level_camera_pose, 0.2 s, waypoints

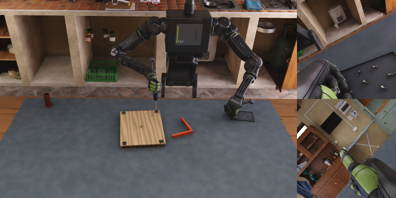R 98 946 1487, 76 -1 -65, -64 -10 -76, 0, tips 65 95 80, 22 44 71, 5 43 73, -11 41 73, -29 44 71. L 557 1198 1535, 21 98 4, 2 4 -100, 0, tips 17 -36 106, 18 -58 108, 6 -43 74, -9 -40 66, -21 -39 59. Base. Camera 1201, 1 57 82, 100 -1 0
R524737622576499435436490424000t500500500i500500500m500500500r500500500l500500500 L639799634521598504502504400000t500500500i500500500m500500500r500500500l500500500 B500500500

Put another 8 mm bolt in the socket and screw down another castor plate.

R524737622576500435436490424000t499500499i500500496m500500495r500501495l500499498 L639801634m500500499
